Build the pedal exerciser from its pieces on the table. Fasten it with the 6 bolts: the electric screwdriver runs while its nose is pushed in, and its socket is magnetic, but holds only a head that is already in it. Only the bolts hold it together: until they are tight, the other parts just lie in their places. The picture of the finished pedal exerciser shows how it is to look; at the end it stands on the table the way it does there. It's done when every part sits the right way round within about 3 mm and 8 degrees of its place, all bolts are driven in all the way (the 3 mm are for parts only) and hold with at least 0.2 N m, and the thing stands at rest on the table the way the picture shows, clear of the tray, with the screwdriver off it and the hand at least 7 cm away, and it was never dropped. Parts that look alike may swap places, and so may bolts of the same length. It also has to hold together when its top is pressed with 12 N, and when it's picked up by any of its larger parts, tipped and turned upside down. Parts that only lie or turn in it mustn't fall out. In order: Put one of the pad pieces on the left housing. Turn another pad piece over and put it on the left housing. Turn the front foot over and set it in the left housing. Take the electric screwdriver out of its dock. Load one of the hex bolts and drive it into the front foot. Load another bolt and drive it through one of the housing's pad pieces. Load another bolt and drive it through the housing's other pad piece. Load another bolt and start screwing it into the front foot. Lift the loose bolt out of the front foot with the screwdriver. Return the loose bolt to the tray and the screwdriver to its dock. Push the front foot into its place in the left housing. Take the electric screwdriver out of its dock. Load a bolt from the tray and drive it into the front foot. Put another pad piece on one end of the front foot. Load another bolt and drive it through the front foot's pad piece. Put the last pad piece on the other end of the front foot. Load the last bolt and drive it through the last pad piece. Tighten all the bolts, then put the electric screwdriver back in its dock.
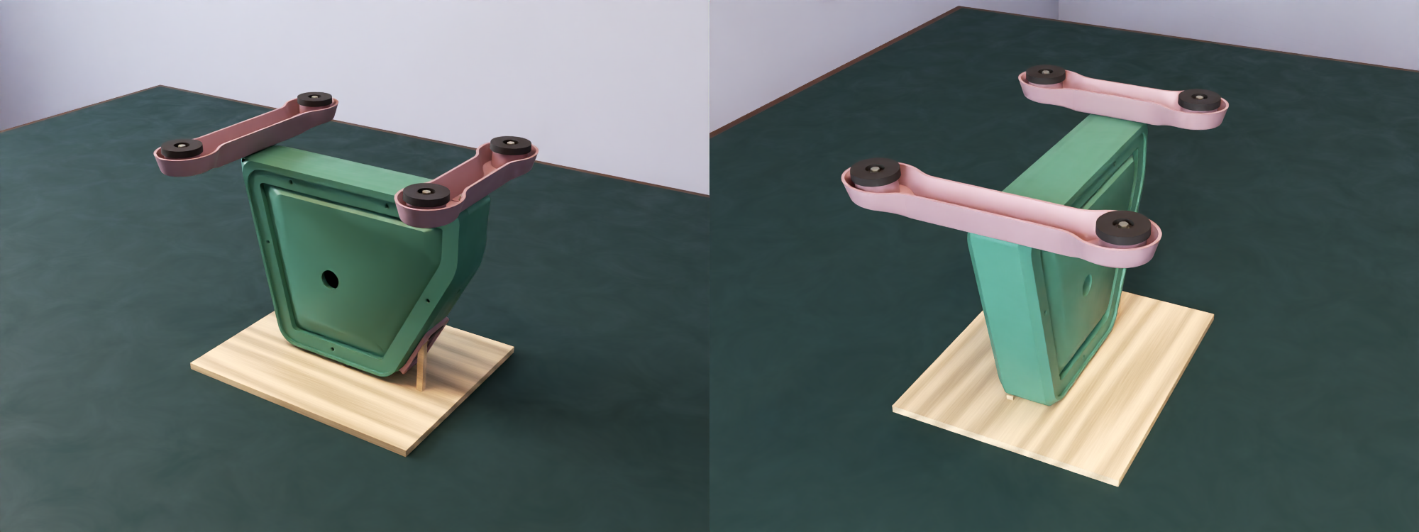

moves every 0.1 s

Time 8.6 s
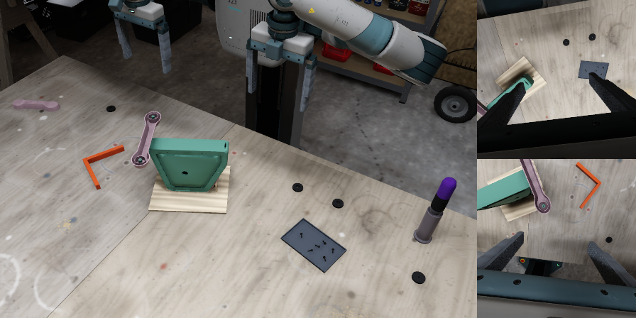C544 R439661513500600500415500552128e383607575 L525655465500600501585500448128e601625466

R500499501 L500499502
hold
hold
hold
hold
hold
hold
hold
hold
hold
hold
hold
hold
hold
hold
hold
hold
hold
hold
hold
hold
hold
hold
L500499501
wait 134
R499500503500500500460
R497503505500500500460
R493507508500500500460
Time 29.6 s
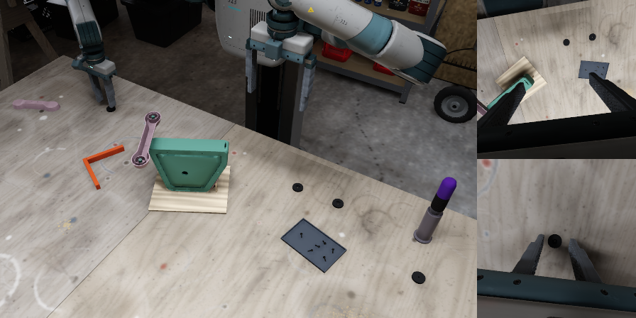C544 R384733564500600500415500552050e360652644 L525655465500600500585500448128e601625465

R504504504
R505505505
R505505505
R505505505
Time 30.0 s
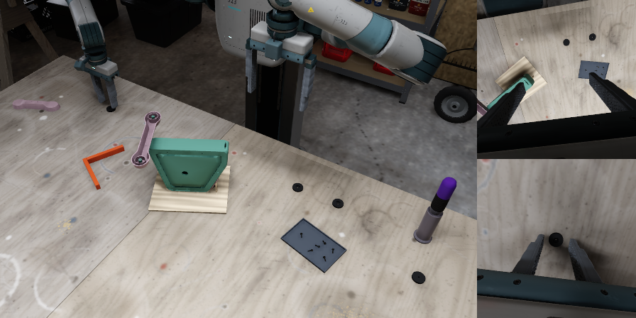C544 R386735565500600500415500552050e360653645 L525655465500600500585500448128e601625465

R504505505
R503506504
R501506503
R501507502
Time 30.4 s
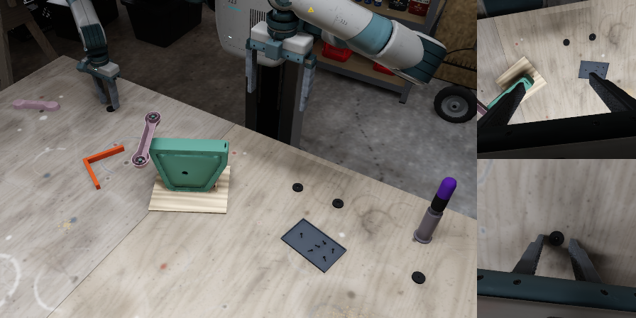C544 R386737566500600500415500552050e360653646 L525655465500600500585500448128e601625465

R500507502
R500507501
R501506500
R501506500
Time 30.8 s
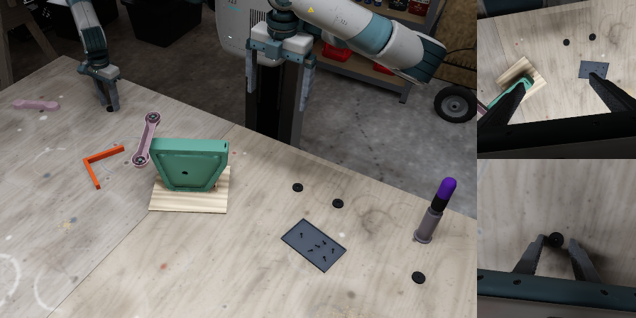C544 R386740567500600500415500552050e360654646 L525655465500600500585500448128e601625465

R501506500
R501507501
R500507501
R500507501
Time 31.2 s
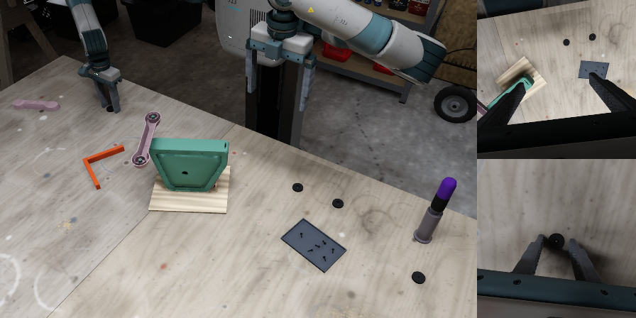C544 R386742567500600500415500552050e360655645 L525654465500600500585500448128e601625465

R501499501
R501499500
hold
hold
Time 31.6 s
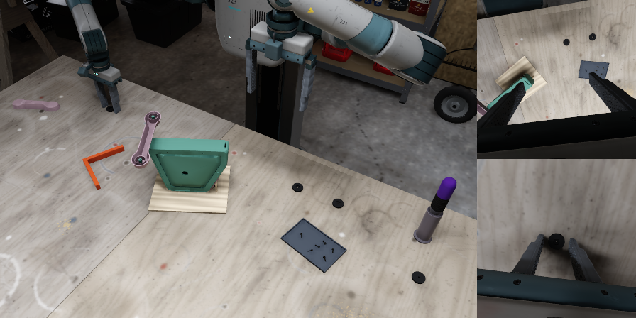C544 R387742567500600500415500552050e360655645 L525655465500600501585500448128e601625465

hold
hold
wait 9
R500499501500500500460
R500498501500500500460
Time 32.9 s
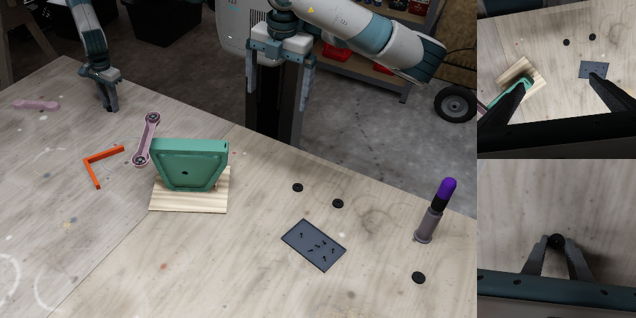C544 R387742567500600500415500552031e360655645 L525655465500600500585500448128e601625465

R500498501500500500465
hold
R501499500
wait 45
L501500500
L500500498499499501500
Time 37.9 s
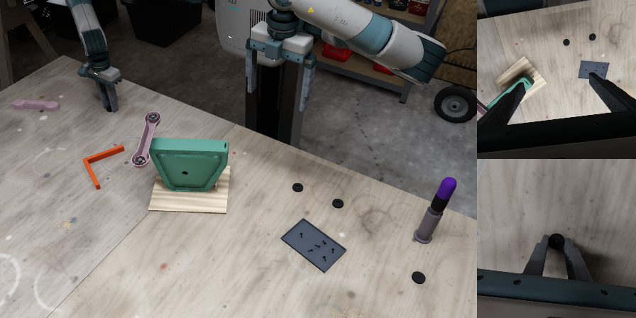C544 R387741566500600500415500552031e360655645 L525655465500600500585500448128e601625465

L499501496498497502500
L498502493496496503500
L497503490495494504500
L496503486493493506500e508501503
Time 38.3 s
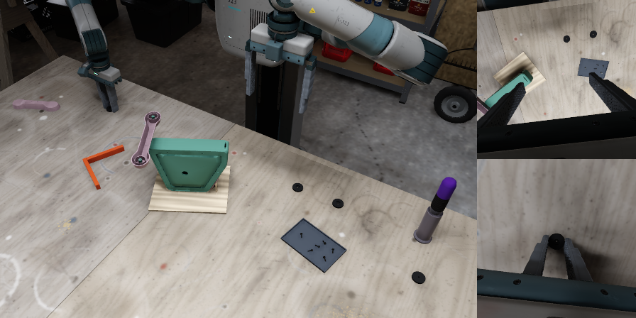C544 R387741566500600500415500552031e360655645 L524655463498600497587500451128e602626466

L494503482492491507500
L494503478491490509500e513500505
L493503475489489510500
L493502471488488511500e517502506
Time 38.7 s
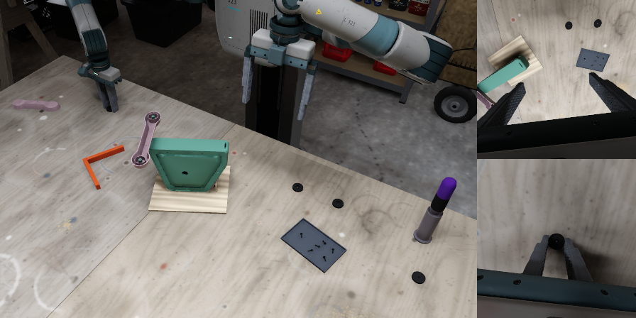C544 R386741566500600500415500552031e360655645 L522657456491599488592504460128e605626467

L493501468486487513500
L493499464485487514500e520504507
L493496462484487516500
L494492459483487517500e523504509
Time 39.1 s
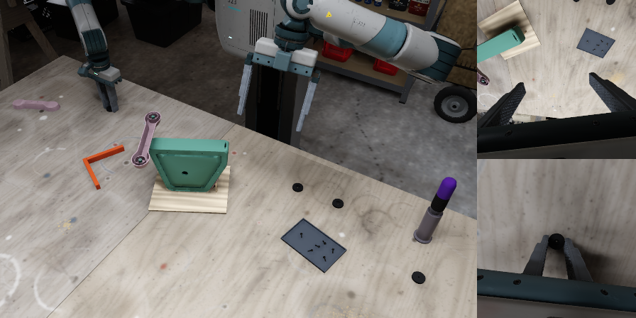C544 R386741566500600500415500552031e360655645 L519657445480594471595512472128e611627469

L495489458481487518500
L496484457480488520500e526506512
L497480459479490521500e527507513
L498474460478492522500
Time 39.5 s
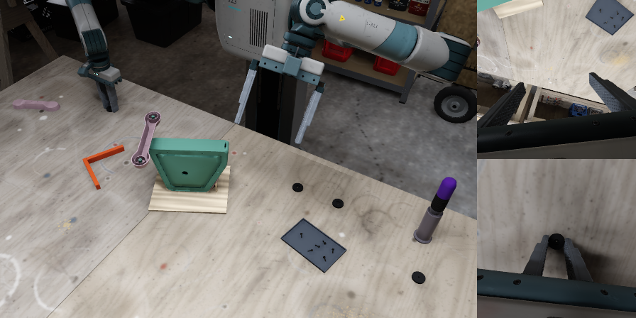C544 R387742566500600500415500552031e360655645 L518654434469582452595524481128e619629472

L499470464477494522500e529509515
L498465468476496523500e529510516
L496461474475499523500
L493457481474503523500e527512517
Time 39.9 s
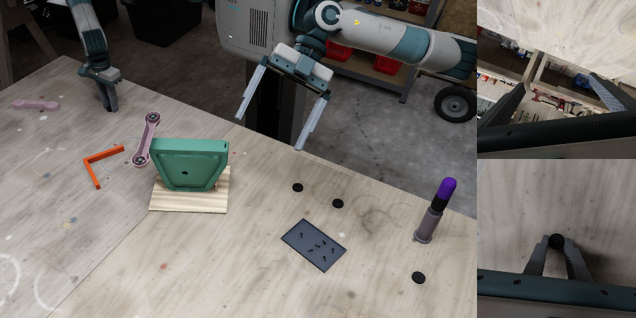C544 R387741566500600500415500552031e360655645 L517645422457559432589541479128e628632477

L490456489474508521500
L486457496475512519500e523511516
R500499501 L481461503476516515500
L476465508477519511500e513508509
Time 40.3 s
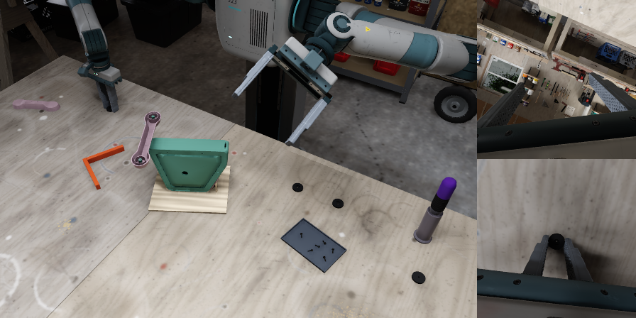C544 R387741566500600500415500552031e360655645 L513631418439525425574552457128e635636482

L472470512477521507500
L469475515477522504500e503504501
L467481517476523502500
L467487519476524500500
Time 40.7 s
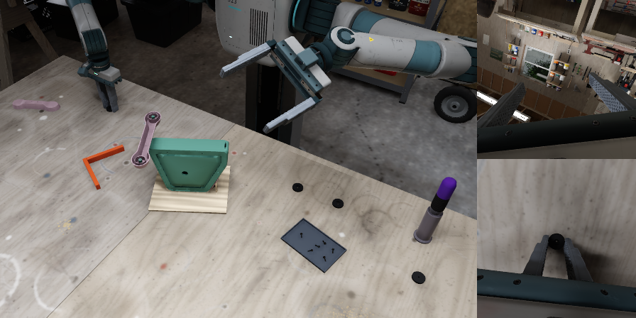C544 R386741566500600500415500552031e360655645 L503622421422503438558541430128e637638483

L467492521476525498500
L469496523475525497500
L472499524475525497500
L477503526475524497500
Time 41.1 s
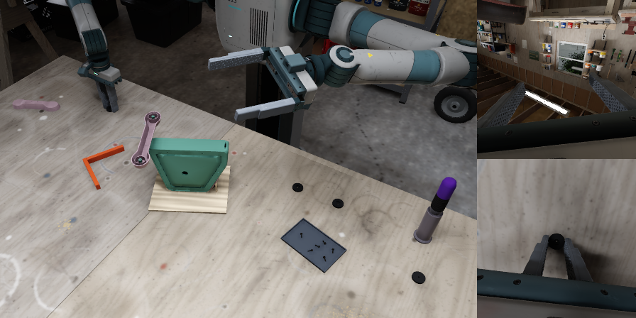C544 R386741566500600500415500552031e360655645 L493620427408492461537518409128e635639481

L482506526475524497500
L489508525475524497500e488501491
L495511522476523496500
L502516516478522494500e488502492
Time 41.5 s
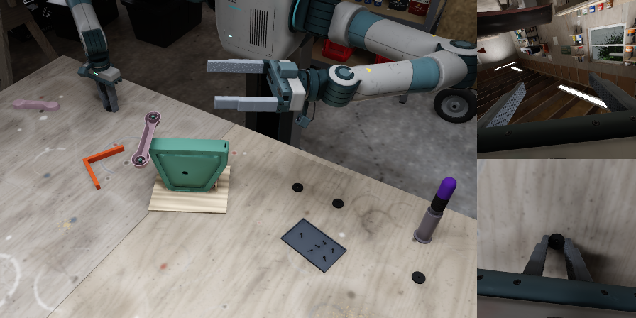C544 R386741567500600500415500552031e360655645 L488622434402488485515495401128e631638479

L509521508480520491500
L517527499482518486500e490498493
L525532489485515481500
L532538478489510477500e492496495
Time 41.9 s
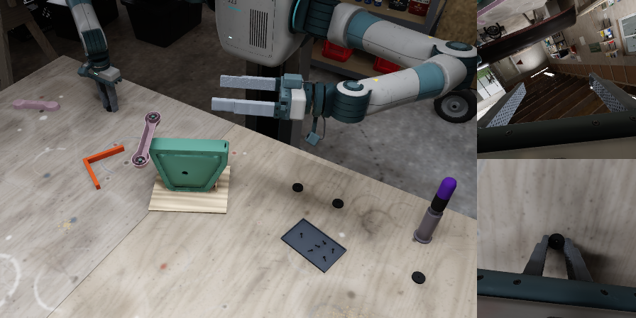C544 R386741566500600500415500552031e360655645 L492630436401500511489471405128e629637477

L539543468493505474500
L545544461496500471500e493496497
L551543456499496469500
L557543453501492468500e494494497
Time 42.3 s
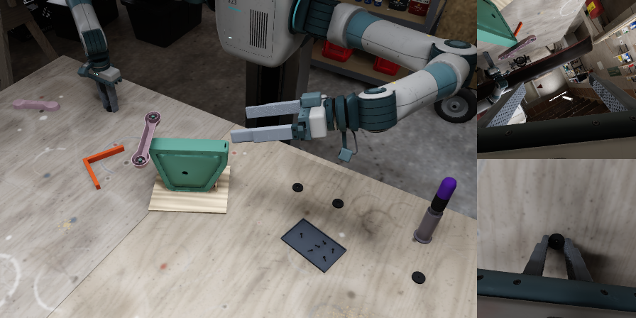C544 R387742566500600500415500552031e360656645 L505643425405529514477470407128e627636476

L564543451503488468500
L570540451504485468500e495494497
L576538452506482468500
L580534455507480468500e494494497
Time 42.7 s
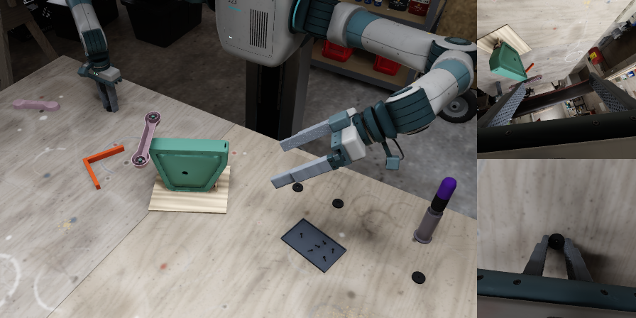C544 R387741566500600500415500552031e360655645 L525657409419559504481481403128e627634476

L583530459508478469500
L585525464509477471500
L586521470509476473500e494494497
L586516475510475474500
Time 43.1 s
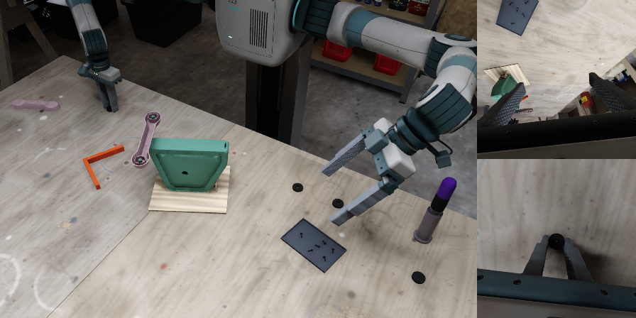C544 R387741566500600500415500552031e360655645 L552666397442581495501494400128e626632476

L583513481509475475500
L580508487509474477500e494495497
L576505492509475479500
L571503497508476481500
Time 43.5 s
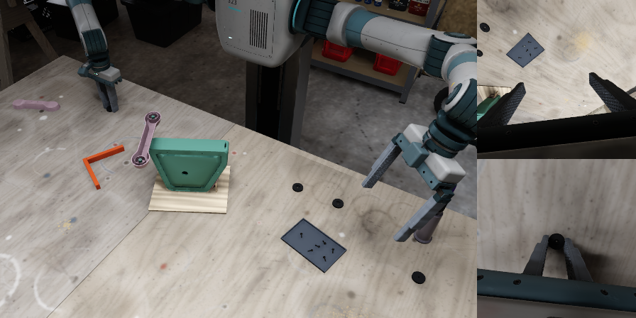C544 R387741566500600500415500552031e360656645 L577670392466594492528501404128e625631476

L566501500508477483500
L560499503507479484500e496496498
L554497505507480486500
L547496507506482487500
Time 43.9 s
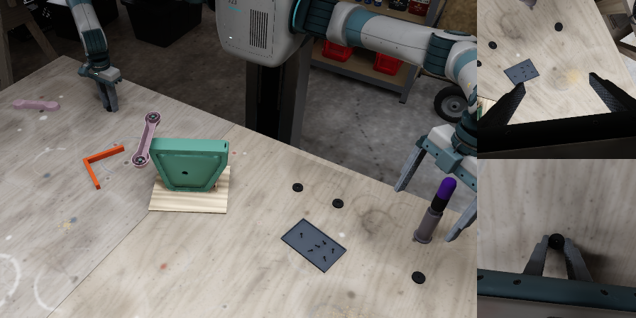C544 R387741566500600500415500552031e360655645 L597670392484599494550503414128e624629476

L540497508505484489500
L534496508504486491500
L528496508504488492500
L522496507503491494500
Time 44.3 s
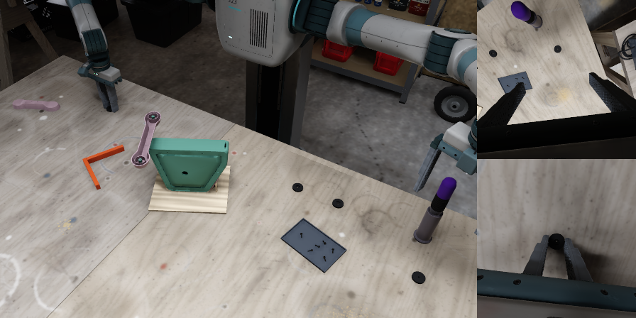C544 R387741566500600500415500552031e360655645 L608670394494600497563502422128e624628476

L516497506502493495500e495501497
L510498504501496497500
hold
hold
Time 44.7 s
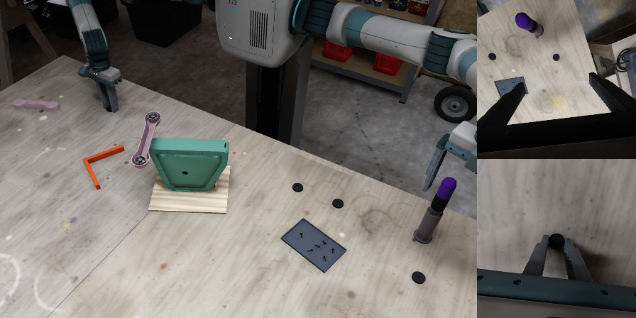C544 R387741566500600500415500552031e360656645 L614669395500600500569500427128e624628476

hold
hold
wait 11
R500499501 L500499502500500500460
R500497501 L501502502500500500460
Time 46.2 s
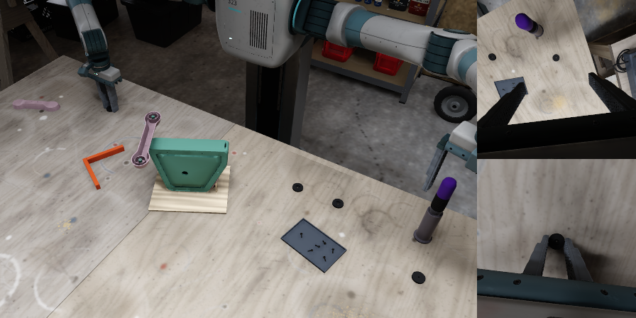C544 R387741566500600500415500552031e360656645 L614669395500600500569500427110e624628476

R500495501 L501507502500500500460
R501491501 L502516501500500500460
R502486499 L501524502500500500463
R503481494 L501534502
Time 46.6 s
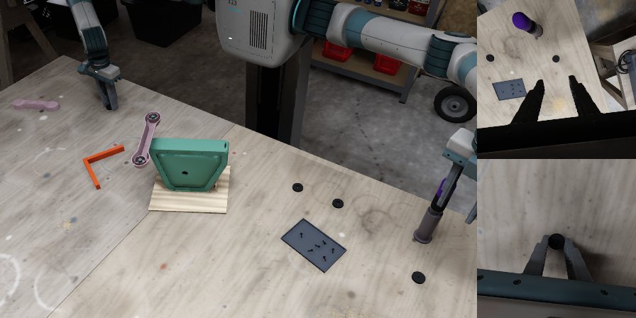C544 R387739566500600500415500552031e360655646 L614673395500600500569500427050e625630476

R505477486 L499541503
R509474475 L500546502
R514472465 L500548501
R518470455 L501549501
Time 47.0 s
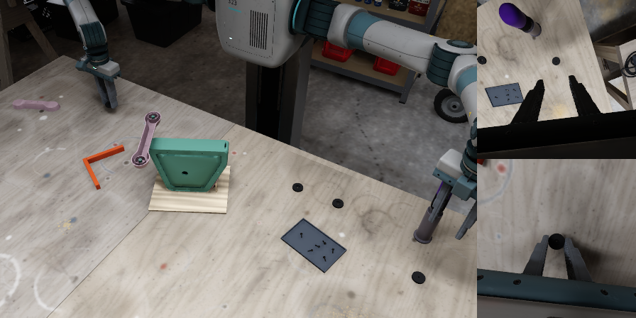C544 R390731558500600500415500552031e359653639 L614689395500600500569500427050e629637478

R522469448e497485437 L501550501
R524467442 L501550501
R525466439 L501550501
R525467437 L501551502
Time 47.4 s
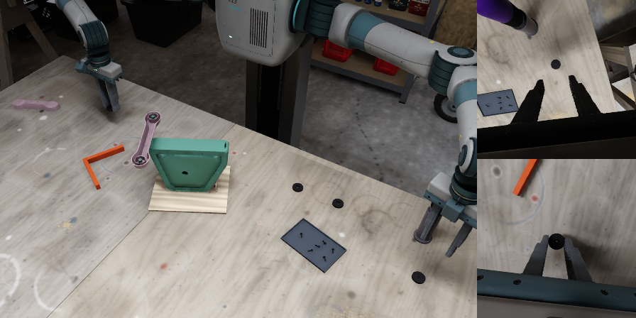C544 R397721540500600501415500552031e358648619 L614705395500600500569500427050e632642479

R525467437e512482430 L500550502
R524467438 L498549502
R523466440 L497548502e498517498
R523466442 L497544502
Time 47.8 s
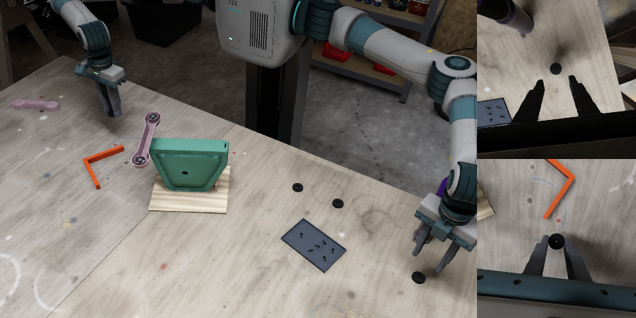C544 R404711521500600501415500552031e363643597 L614721395500600500569500427050e633648479

R523467443 L498539502
R524468443 L499532501
R525467442 L500524501
R527467440 L500516501
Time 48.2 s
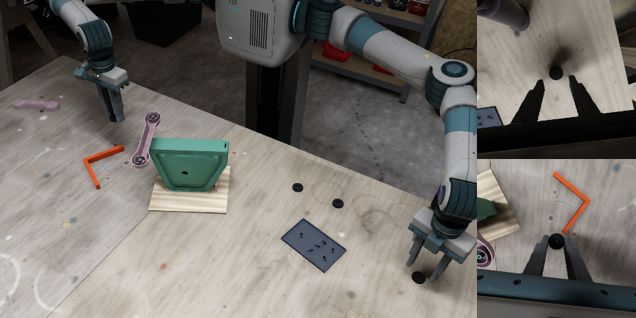C544 R412701502500600501415500552031e370637579 L614732395500600500569500427050e632651478

R527467439 L500509501
R526468439
R525471439
R525473439 L500499501
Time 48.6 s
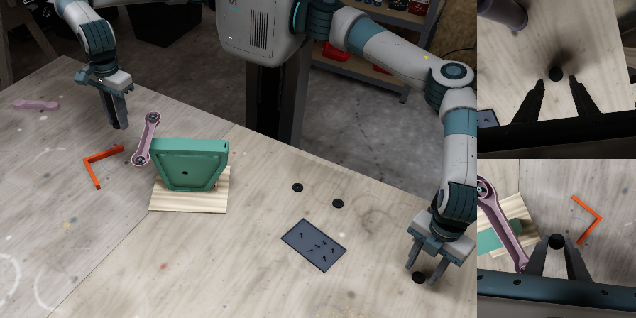C544 R419692485500600501415500552031e383632561 L614734395500600500569500427050e632652478

R527476438
R527479436
R526482436
R523486438
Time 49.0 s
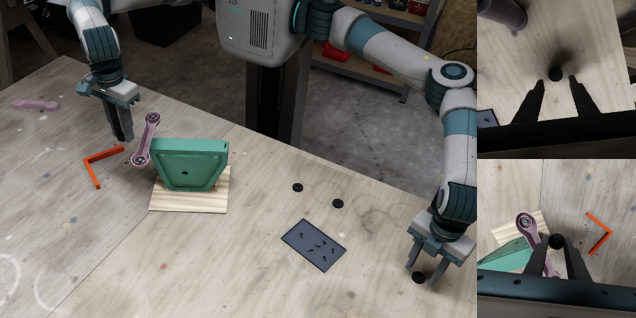C544 R429685462500600501415500552031e400629545 L614734395500600500569500427050e632652478

R519489444
R516494452
R513497463
R509500475
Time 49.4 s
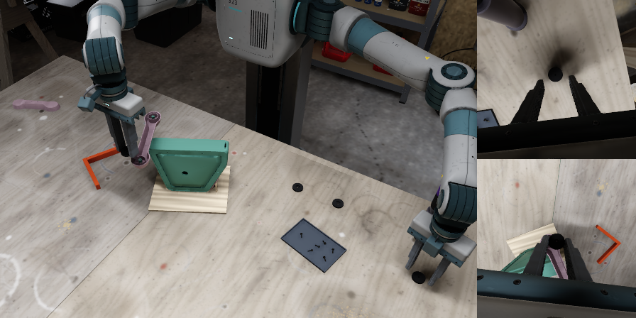C544 R434683448501600501415500552031e421628532 L614734395500600500569500427050e632652478

R505501486
hold
R500501499
hold
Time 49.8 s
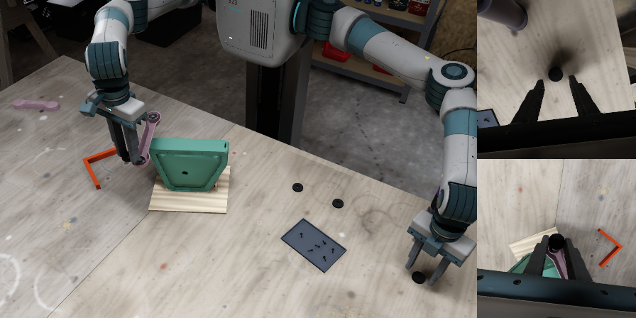C544 R435683444500600500415500552031e428629529 L614734395500600500569500427050e632652478

hold
hold
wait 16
R501500504
R503502507
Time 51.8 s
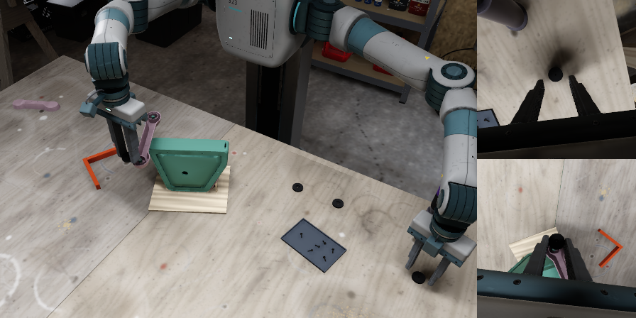C544 R435683444500600500415500552031e428629528 L614734395500600500569500427050e632652478

R506506512
R510511518
R511514520
R511515520
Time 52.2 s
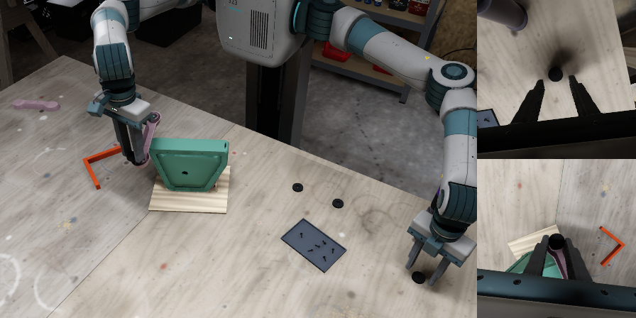C544 R437686447499600500415499552031e421630531 L614734395500600500569500427050e632652478

R508512516
R506509511
R503505507
R501503504
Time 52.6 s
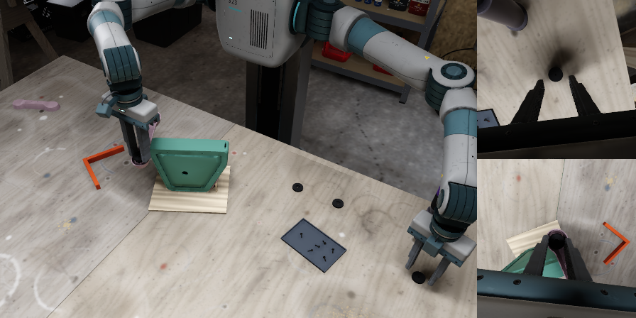C544 R440690451499600500415500552031e416632533 L614734395500600500569500427050e632652478

hold
hold
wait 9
R500500501
R500502501
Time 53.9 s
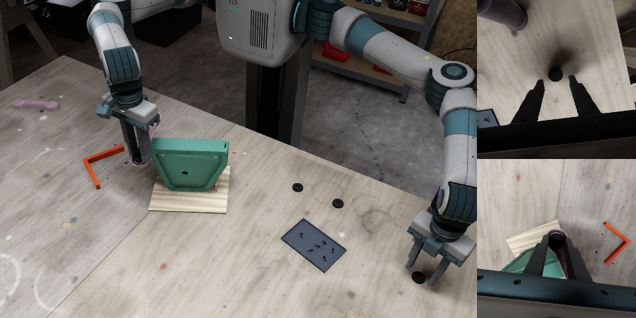C544 R440690452500600500415500552031e416632533 L614734395500600500569500427050e632652478

R500504501
R500504501
R500504501
R500504500
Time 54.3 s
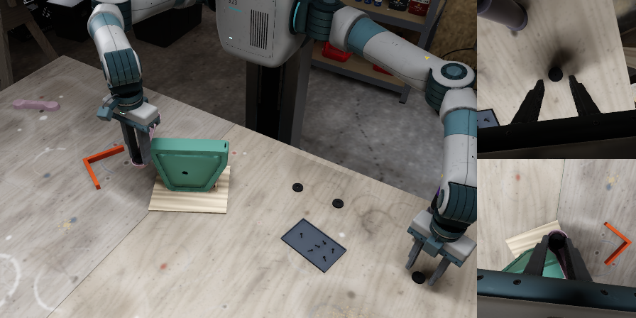C544 R440692451500600500415500552031e416633533 L614734395500600500569500427050e632652478

R499505500
R500499502
hold
hold
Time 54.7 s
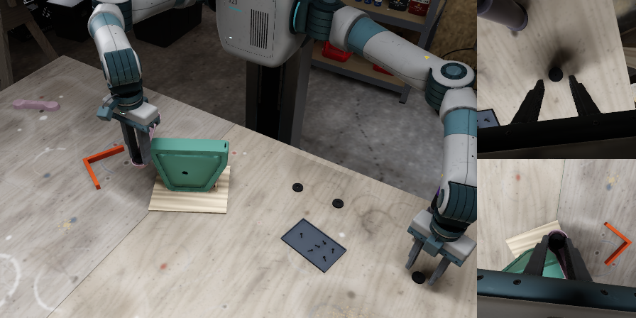C544 R440692451500600500415500552031e416633533 L614734395500600500569500427050e632652478

hold
hold
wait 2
R500498502
R500498502500500500515
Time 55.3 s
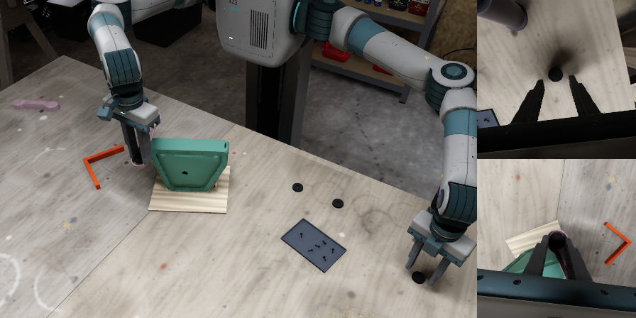C544 R440692451500600500415500552031e416633533 L614734395500600500569500427050e632652478

R500498502500500500513
hold
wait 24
L500499502
L501500503
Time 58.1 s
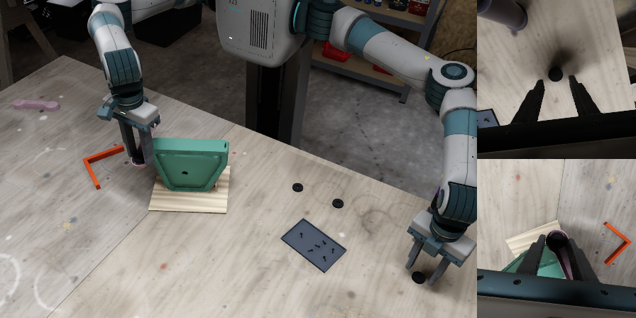C544 R440691451500600500415500552044e416633533 L614734395500600500569500427050e632652478

L503502504
L503503504
L504503505
L503503505
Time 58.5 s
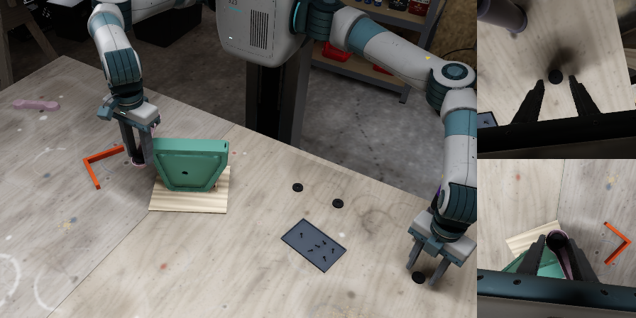C544 R440691451500600500415500552044e416633533 L615735396500600500569500427050e633652479

L503504505
L502505505
L501505504
L500505502
